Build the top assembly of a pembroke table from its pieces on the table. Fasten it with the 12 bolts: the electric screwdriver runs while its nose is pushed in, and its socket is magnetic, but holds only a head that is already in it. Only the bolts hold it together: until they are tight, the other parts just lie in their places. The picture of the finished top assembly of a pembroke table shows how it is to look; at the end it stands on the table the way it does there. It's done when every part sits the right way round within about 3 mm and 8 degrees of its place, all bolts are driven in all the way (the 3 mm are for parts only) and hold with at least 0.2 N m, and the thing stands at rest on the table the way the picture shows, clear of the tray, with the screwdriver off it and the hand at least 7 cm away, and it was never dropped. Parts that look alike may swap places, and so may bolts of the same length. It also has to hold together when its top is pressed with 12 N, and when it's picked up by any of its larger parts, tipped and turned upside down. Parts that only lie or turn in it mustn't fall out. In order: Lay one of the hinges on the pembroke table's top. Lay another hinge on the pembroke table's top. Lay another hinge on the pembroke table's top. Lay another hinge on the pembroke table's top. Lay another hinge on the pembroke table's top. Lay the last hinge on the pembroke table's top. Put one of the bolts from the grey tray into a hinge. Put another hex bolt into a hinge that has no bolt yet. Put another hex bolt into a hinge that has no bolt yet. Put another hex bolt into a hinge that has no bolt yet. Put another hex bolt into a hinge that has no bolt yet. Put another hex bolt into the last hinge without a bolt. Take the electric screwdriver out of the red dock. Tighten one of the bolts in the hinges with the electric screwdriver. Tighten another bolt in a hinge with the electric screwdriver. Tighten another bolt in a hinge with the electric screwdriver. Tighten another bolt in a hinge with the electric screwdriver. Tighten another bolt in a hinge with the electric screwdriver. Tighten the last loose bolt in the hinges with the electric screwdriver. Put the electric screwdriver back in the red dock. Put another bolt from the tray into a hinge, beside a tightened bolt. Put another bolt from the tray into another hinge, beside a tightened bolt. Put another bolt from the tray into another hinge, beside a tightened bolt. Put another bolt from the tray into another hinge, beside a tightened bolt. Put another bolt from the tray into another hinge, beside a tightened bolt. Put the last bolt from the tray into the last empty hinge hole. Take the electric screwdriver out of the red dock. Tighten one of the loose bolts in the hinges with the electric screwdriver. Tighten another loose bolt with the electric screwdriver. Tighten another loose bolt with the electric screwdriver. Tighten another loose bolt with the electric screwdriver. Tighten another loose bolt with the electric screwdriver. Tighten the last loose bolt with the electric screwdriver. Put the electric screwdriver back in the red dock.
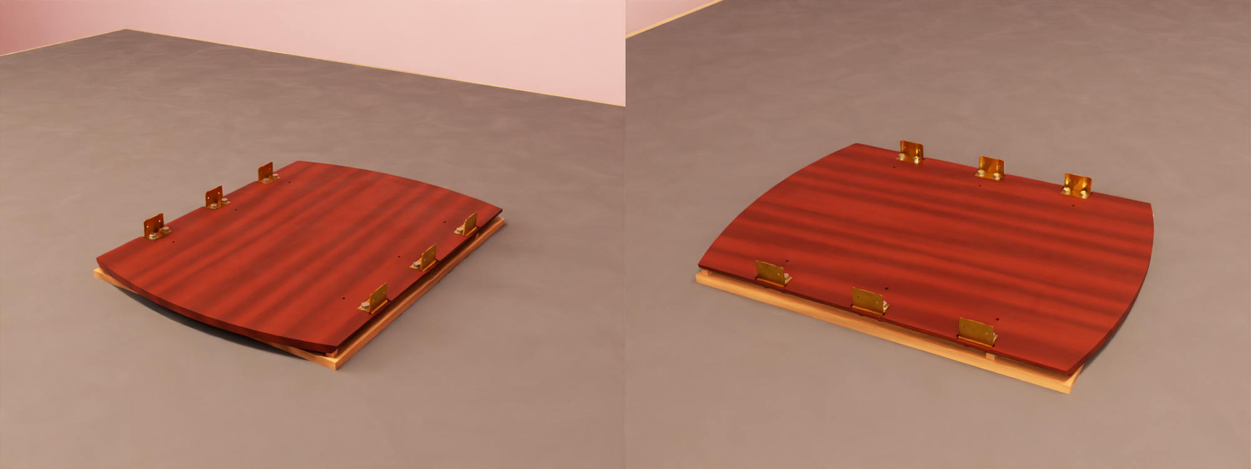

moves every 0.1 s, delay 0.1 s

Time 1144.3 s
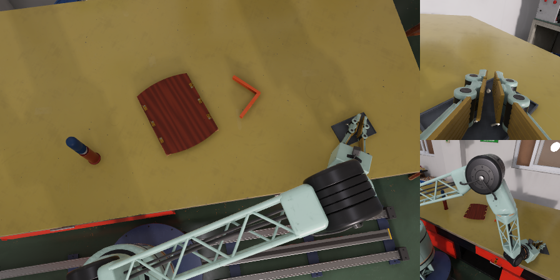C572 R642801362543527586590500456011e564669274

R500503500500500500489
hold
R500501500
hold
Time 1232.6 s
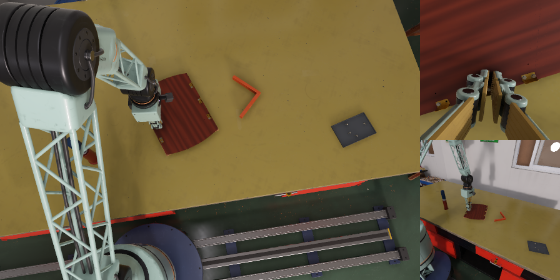C572 R447799362501600499503499400006e439605319

hold
hold
hold
hold
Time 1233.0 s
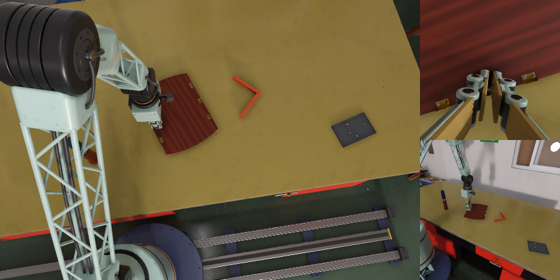C572 R447799362501600499502499400006e439605319

hold
hold
hold
hold
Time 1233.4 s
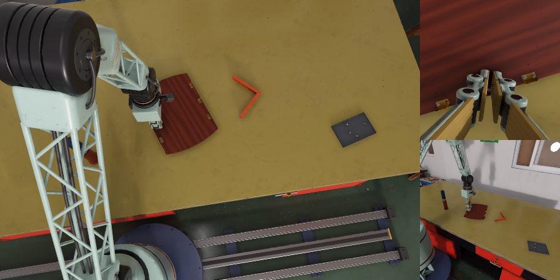C572 R447799362501600499503499400006e440605319

hold
hold
hold
hold
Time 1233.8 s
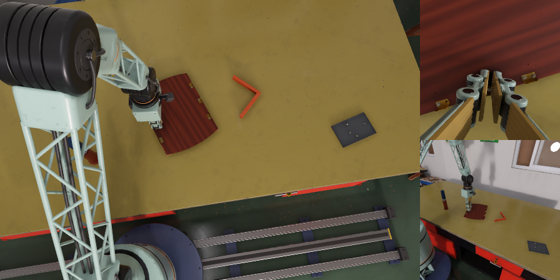C572 R447799362500600499503499400006e440605319

hold
hold
hold
hold
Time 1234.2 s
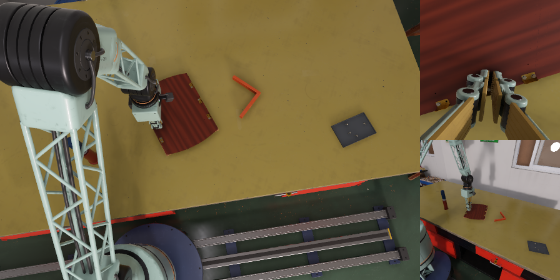C572 R447799362500600499503499400006e440605319

hold
hold
hold
hold
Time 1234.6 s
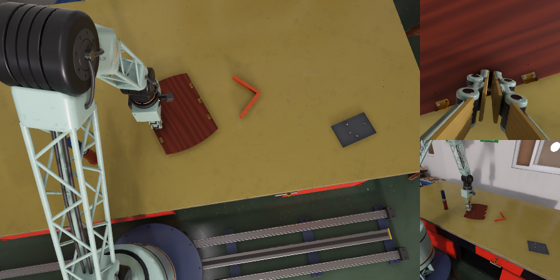C572 R447799362501600499503499400006e440605319

hold
R500502500500500500509
R500501500
hold
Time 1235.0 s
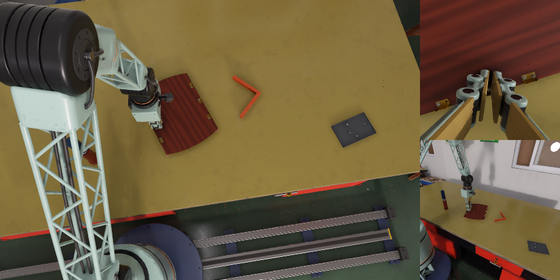C572 R447799362501600499503499400006e440605319

hold
hold
hold
R500500500500500500514
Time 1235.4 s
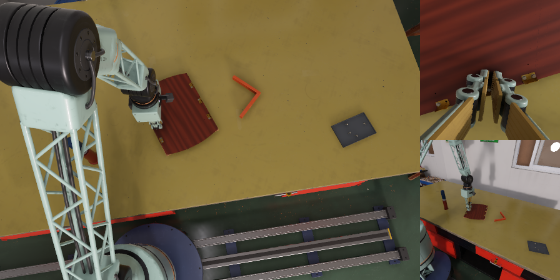C572 R447799362501600499503499400007e440605319

R500500500500500500504
hold
R500501501
hold
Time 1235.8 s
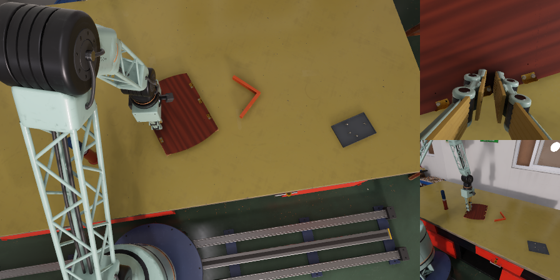C572 R447799362501600499503499400011e440605319

hold
hold
R500499500
R500497500
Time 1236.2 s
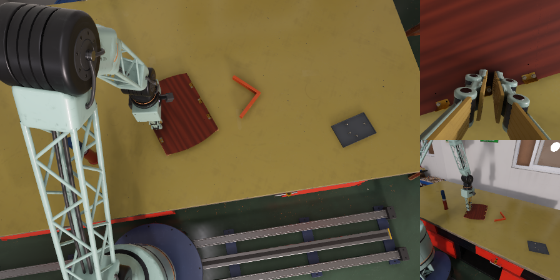C572 R447799362501600499503499400011e440605319

R500495500
R500495500
R500497500
hold
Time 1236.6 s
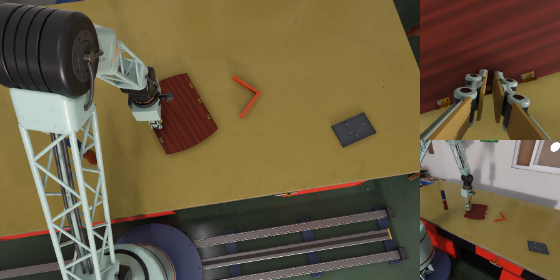C572 R447797362501600499503499400011e439604318

hold
hold
hold
hold
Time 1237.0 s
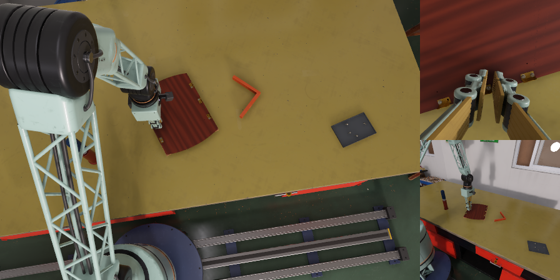C572 R447797362501600499503499400011e439604318

hold
hold
hold
hold
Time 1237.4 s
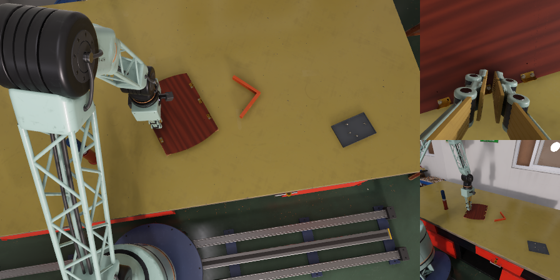C572 R447797362501600499503499400011e439604318

hold
hold
hold
hold
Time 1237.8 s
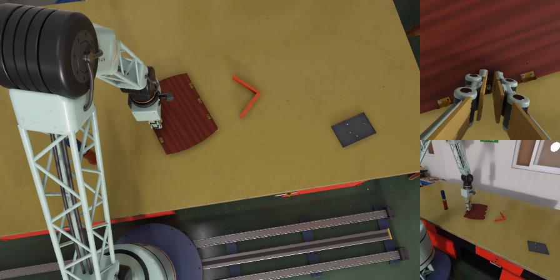C572 R447797362501600499503499400011e439604318

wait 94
R501498500
R503495500
R508492500
R512490500500500499500
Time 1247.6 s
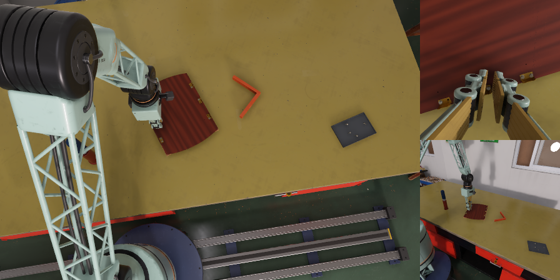C572 R448796362501600499503499400011e440603317

R521492500499501497500
R531495501498502495500
R541499502498503492500
R547500502498503490500
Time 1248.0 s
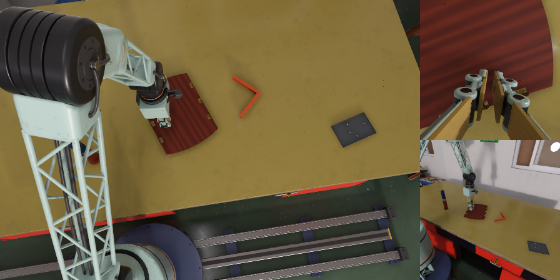C572 R458793363505600498501498400011e443602314

R551501501497504489500
R553501501497504488500
R553500501497504487500
R552500500498503487500
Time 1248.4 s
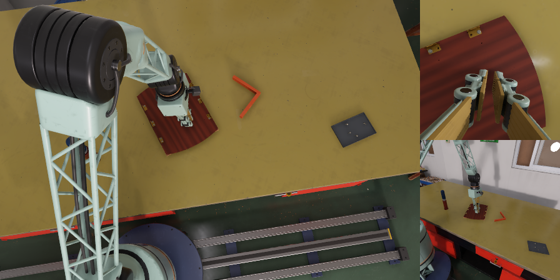C572 R479793363517598494495494400011e450604316

R554501500498503487500
R554501500497503487500
R554500501497504486500
R554499501497504486500
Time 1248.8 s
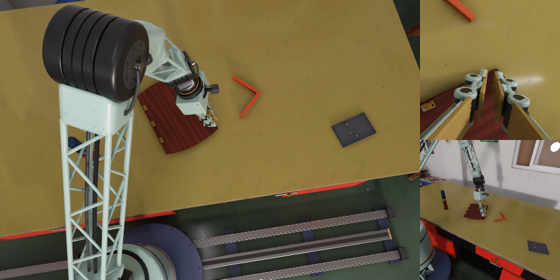C572 R501794363530595489489492401011e457608319

R555499501498503486500
R555499501498503487500
R554500501498503487500
R553501501497503487500
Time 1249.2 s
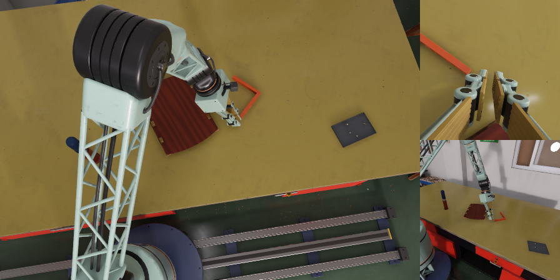C572 R524793362542589483482490402011e465614323

R553501501497503486500
R554502501498503486500
R554502501498503487500
R555501502498503487500
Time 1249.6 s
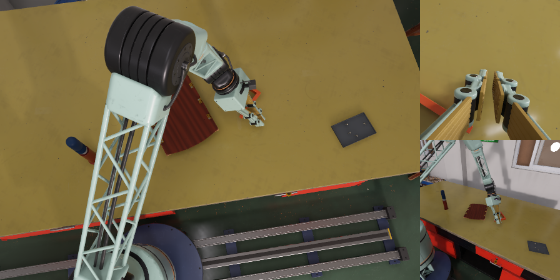C572 R546794363554581478476490404011e474622328

R554501502498503487500
R554501501498502487500
R553501502497502487500
R554502502497503487500
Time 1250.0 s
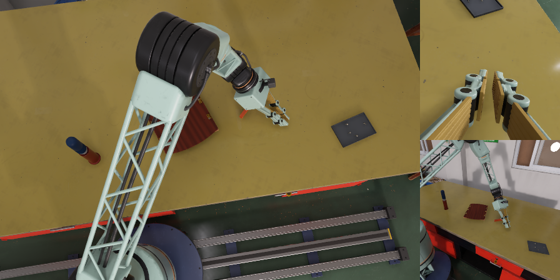C572 R569794363564572472469490405011e484631333

R553502502498503487500
R552502500498502487500
R551502501498502487500
R552503503497502487500
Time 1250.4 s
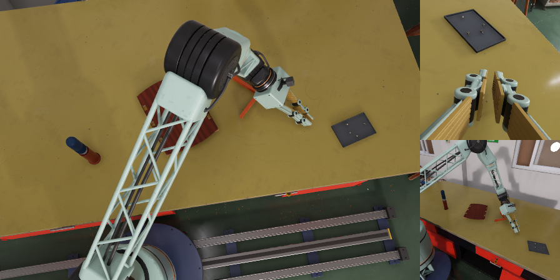C572 R594795363572559465462492408011e498647338

R554503503497502487500
R554503503498502487500
R554502502498502487500
R552503502497501487500
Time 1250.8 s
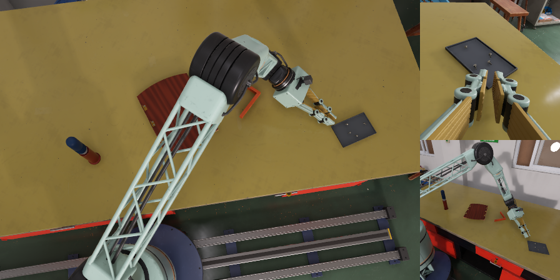C572 R613796364577549459456494410011e506658341

R552503501497501487500
R553502500498501487500
R550501501498501488500
R543502501498500490500
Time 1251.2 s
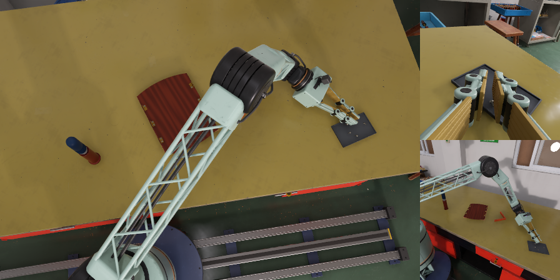C572 R635797364581536453451497413011e517676342

R529504502498499492500
R517507500
R506508501500498496500
R501506500
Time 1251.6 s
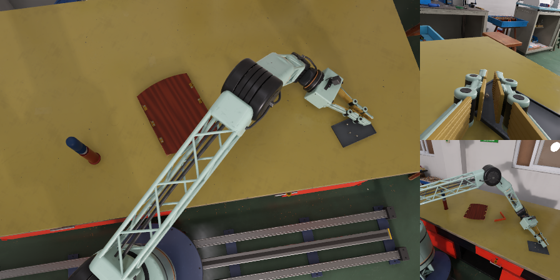C572 R646798364582529451449499414011e524689343

hold
R500501500
hold
hold
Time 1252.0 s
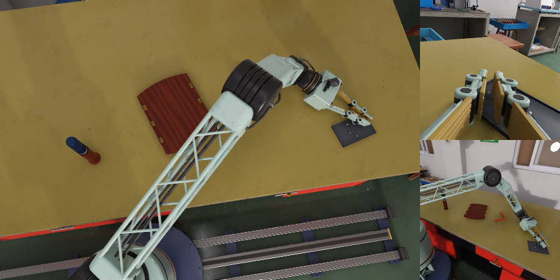C572 R646800364583527452450500413011e524690343

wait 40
R500501500
R499503500
R499505500
R500505500
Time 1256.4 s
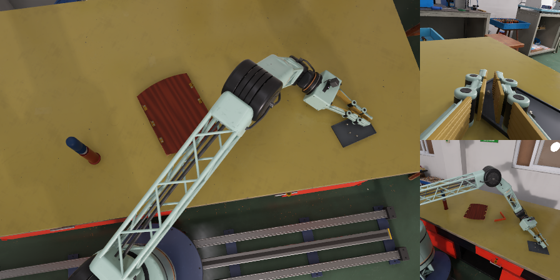C572 R646800364584527452450500413011e524691343

R500503500
R500502500500500500489
hold
hold
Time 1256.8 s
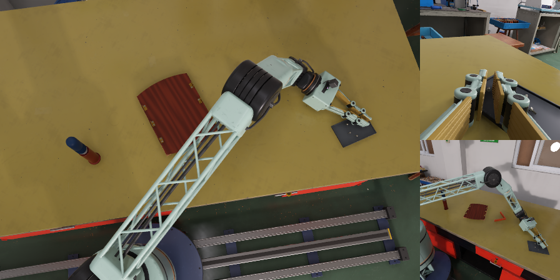C572 R646802364584527452450500413011e525692343

hold
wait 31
R500498500
R499494500
R498490500
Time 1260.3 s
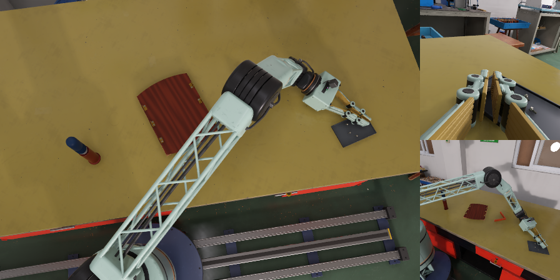C572 R646802364584527452450500413006e525692343

R494489501500500501500
R484491502500499503500
R472493502501499505500
R461493502502498507500
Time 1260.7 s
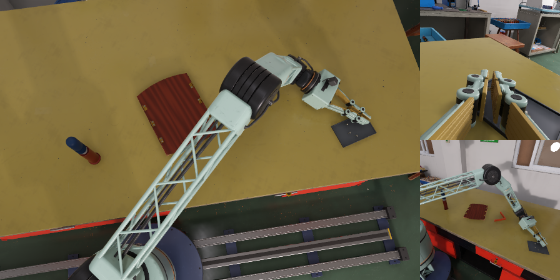C572 R643798365584528453451499413006e522686343

R453493501502498510500
R448493501502499511500
R447494501502500512500
R448495503502500512500
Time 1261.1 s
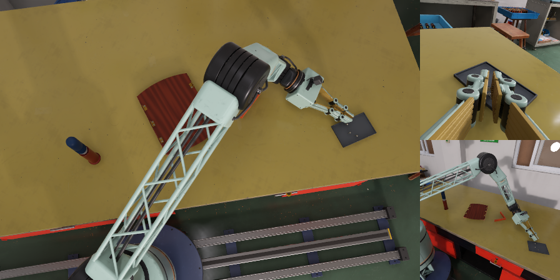C572 R624795365583537459457498410006e512669343

R448495504502499511500
R449496505502499511500
R449497504502499511500
R448496503502499512500
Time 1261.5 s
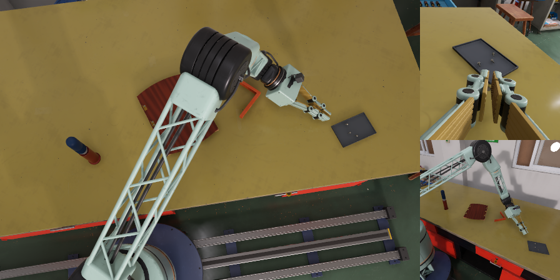C572 R602793367579549464461495408006e500654341

R448495502502498512500
R448495503502498512500
R449496503503498512500
R448497504502499512500
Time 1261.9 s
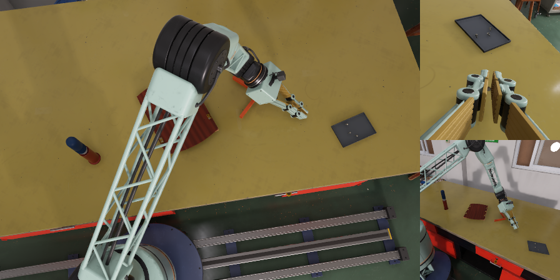C572 R581791368573561469467493406006e488640338

R448496504502498512500
R447497505502498511500
R448498504502498511500
R447499505502498512500
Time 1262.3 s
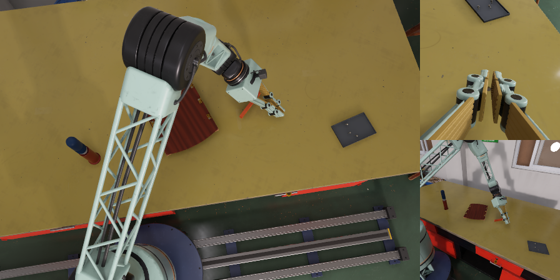C572 R556790370565572476473492404006e474627334

R447498504502498512500
R446498504502497512500
R447499504502497512500
R447500504502498512500
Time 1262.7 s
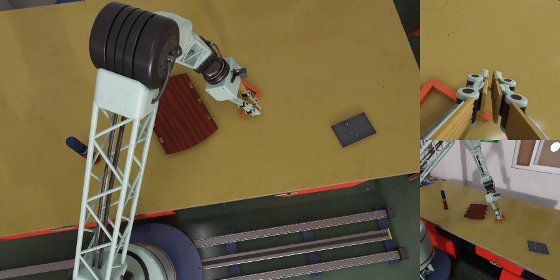C572 R537789372557580480478492403006e466621331

R448500504502498513500
R448500504502497512500
R448500504502497512500
R447501505502497512500
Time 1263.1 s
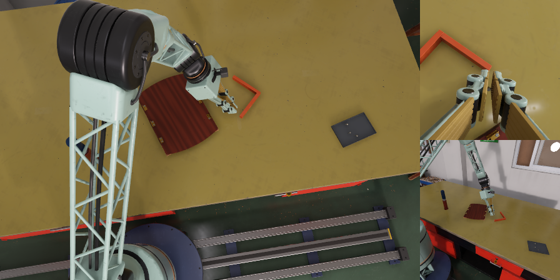C572 R515789373546587485483492402006e457614327

R447501505502497513500
R447501504502497513500
R448502503502497512500
R448502504502497512500
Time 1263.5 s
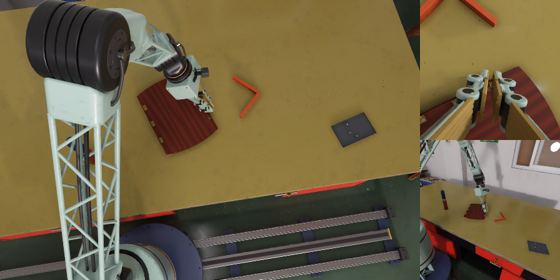C572 R490789375533594491490494401006e447609322

R447503504502497513500
R447502504502497513500
R447502505503497513500
R447503505503497512500
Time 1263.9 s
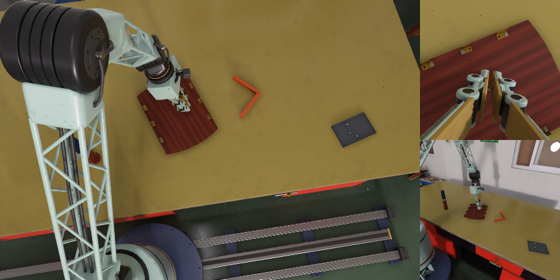C572 R471790376522597494495495400006e442607321

R448504505503496512500
R451505505502496512500
R457505505502497511500
R469507505501498509500
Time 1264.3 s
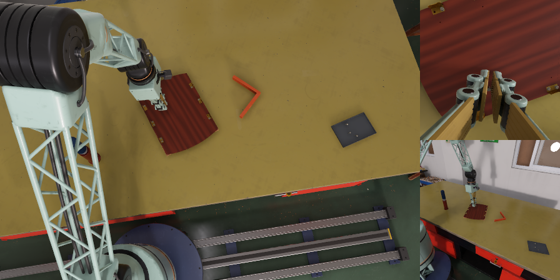C572 R449791378510599499501499400006e435605320

R480509503501499506500
R489512502
R494512500
R496509501
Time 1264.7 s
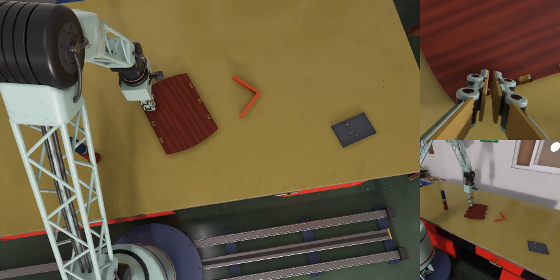C572 R440795379503600500502500400006e433607322

R497504500
R499502500
hold
hold
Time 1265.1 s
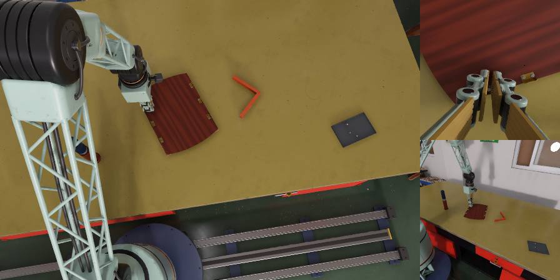C572 R438797380502600500502500400006e433608324

hold
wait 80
R499500500
R497501499
hold
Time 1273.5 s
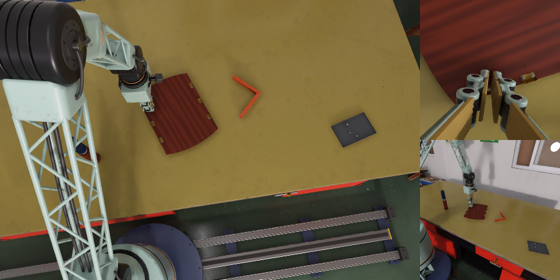C572 R438797380502600500502500400006e433608324

hold
hold
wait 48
R500500500500501500500
R500500500500502500500
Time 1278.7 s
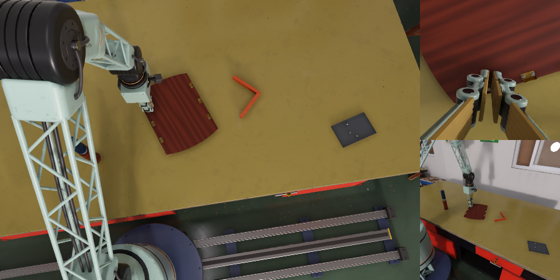C572 R438798379502600500502500400006e432608324

R500501500
R500502500
R500502500
R500502500
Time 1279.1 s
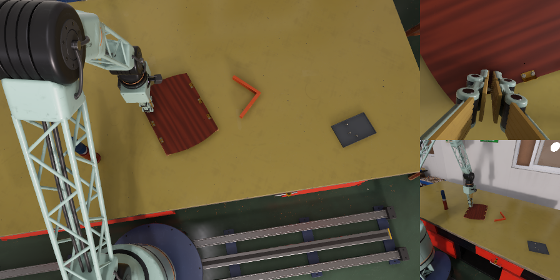C572 R438798379502600500501500400006e432609325

hold
hold
hold
hold
